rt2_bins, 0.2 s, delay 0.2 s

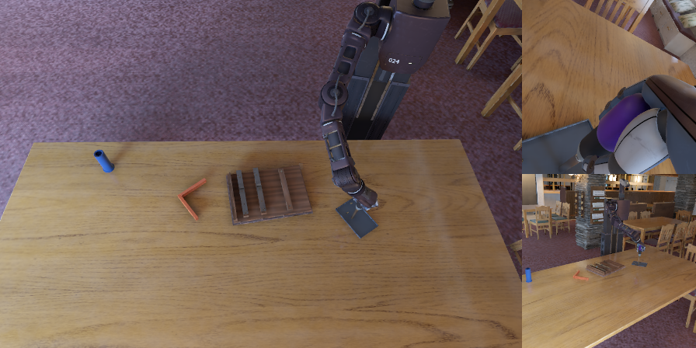R 568 -48 148, -14 2 -99, 15 99 0, 36, tips 13 14 105, 20 61 105, 6 63 105, -8 35 53, -18 33 48. Base. Camera 1162 -314 1180, -52 -9 -85, -21 98 2

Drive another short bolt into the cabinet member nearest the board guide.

0 128 128 128 128 128 128 209 128 137 126 128 123 127 128 123 126 128 128 126 128 128 126 128 128 128
